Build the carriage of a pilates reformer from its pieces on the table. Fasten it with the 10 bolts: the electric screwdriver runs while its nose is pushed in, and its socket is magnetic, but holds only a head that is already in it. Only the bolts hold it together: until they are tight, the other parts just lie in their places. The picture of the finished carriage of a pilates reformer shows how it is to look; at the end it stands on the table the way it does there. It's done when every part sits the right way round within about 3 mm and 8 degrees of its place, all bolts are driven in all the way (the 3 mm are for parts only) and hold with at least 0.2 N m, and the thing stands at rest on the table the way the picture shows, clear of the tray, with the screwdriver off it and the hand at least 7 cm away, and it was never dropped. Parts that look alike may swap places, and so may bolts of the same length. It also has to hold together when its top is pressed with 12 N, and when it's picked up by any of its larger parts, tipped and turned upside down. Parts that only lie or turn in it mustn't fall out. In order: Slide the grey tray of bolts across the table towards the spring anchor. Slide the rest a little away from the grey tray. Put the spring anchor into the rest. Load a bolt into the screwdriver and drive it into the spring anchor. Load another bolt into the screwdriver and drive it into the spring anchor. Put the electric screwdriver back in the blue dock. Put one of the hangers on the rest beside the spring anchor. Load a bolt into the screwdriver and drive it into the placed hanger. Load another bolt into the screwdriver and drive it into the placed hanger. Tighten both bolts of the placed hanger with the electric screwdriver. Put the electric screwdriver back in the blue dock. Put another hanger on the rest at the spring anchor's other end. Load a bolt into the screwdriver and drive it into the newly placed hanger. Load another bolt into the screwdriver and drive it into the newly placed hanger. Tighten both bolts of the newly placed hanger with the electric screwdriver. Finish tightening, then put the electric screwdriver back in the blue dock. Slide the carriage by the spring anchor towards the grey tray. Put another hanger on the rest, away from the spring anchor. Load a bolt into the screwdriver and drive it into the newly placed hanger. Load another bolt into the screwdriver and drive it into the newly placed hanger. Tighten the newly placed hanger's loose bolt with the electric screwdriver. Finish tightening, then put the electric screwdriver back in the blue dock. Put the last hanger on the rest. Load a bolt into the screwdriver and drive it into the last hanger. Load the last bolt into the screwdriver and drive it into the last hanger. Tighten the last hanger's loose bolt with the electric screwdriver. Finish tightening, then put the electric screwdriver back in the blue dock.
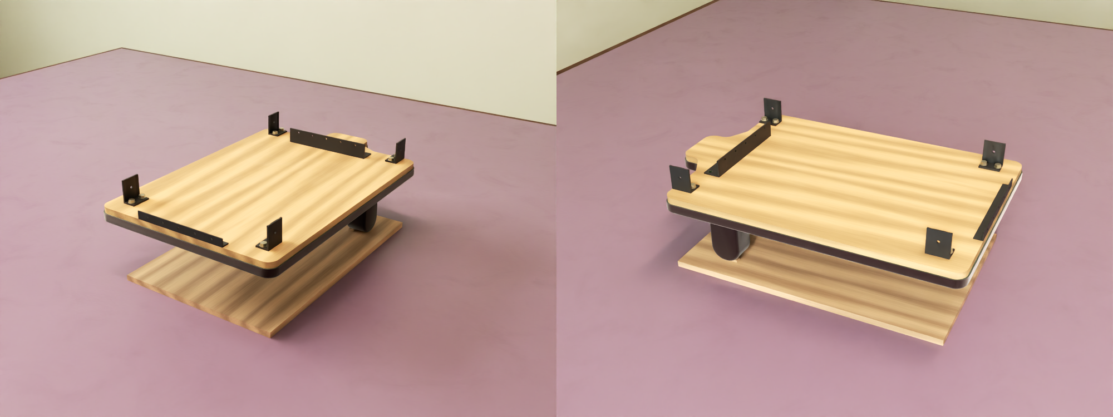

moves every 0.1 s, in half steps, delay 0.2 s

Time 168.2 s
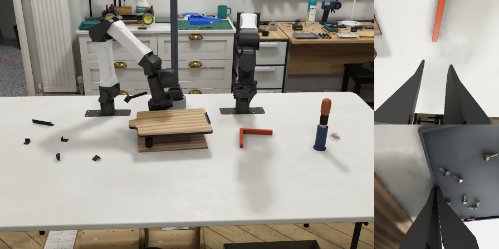C526 R461703675523597502491500600003 L549666635491597477600507494029

R273508530515468572500
R273508532516468574500
R277508535513472573500
R281508535512472572500
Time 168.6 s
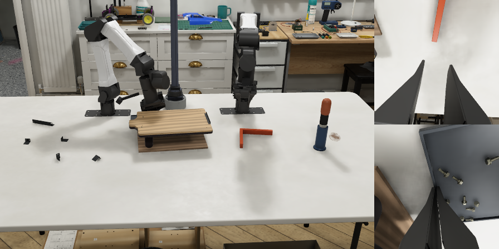C526 R453703673524597503485500599003 L549666635491597477600507494029

R285508530510476571500
R289508525509478569500
R300508516507478566500
R309508511503480563500
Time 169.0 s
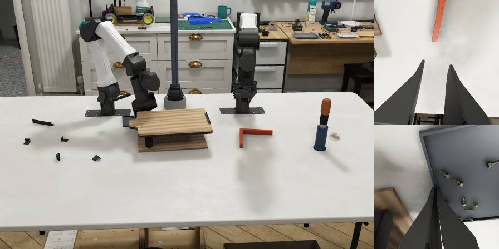C526 R446703671525597503483502598003 L549666635491597477600507494029

R320506502499480561500
R328506493495480559500
R336504483491482556500
R345502471489486553500
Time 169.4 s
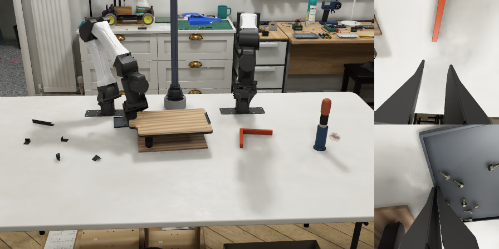C526 R437703668525597501482503598003 L549666635491597477600507494029

R352494451484488551500
R361488431480494549500
R362486412471500550500
R364484399467508550500
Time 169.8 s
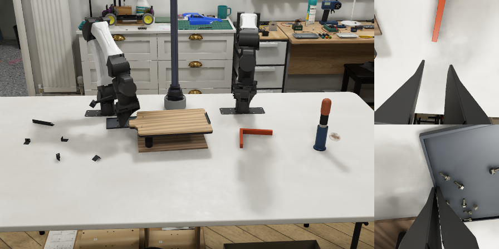C526 R428703664527596500485504599003 L549666635491597477600507494029

R361484403470522551500
R357484408470536551500
R358486410474552546500
R364488411476566542500
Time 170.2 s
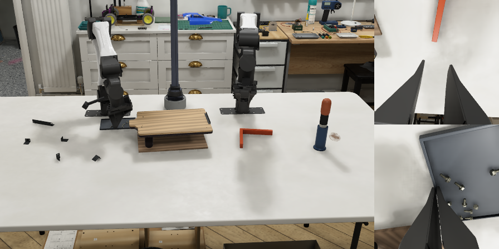C526 R422703660529596499492504600003 L549666635491597477600507494029

R364488404475578540500
R365488398474590539500
R366486391473600537500
R366482380470610536500
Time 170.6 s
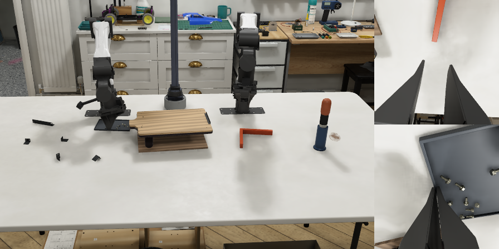C526 R416703657530595496510501599003 L549666635491597477600507494029

R370478359463612531500
R369472338455614529500
R371468321449616528500
R371464307446616527500
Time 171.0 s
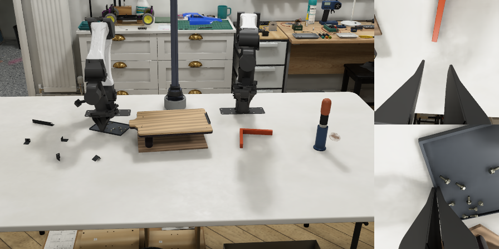C526 R408703652527596491549494587003 L549666635491597477600507494029

R373464298444616526500
R375462293441614526500
R380464290438608525500
R383464288438602525500
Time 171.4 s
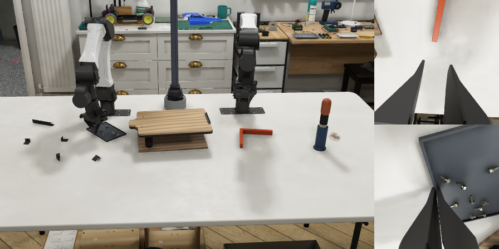C526 R401704645519597487581492558003 L549666635491597477600507494029

R392468299442596523500
R405472317448588522500
R403472313444580524500
R402472312439572527500
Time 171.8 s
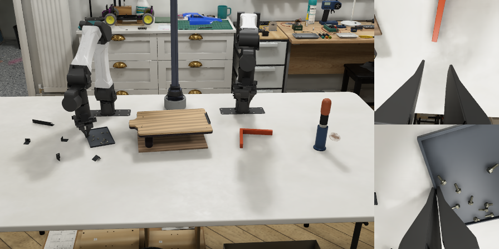C526 R396704639511599487597492524004 L549666635491597477600507494029

R406472314435560527500
R415472322435550527500
R420472326434542525500
hold
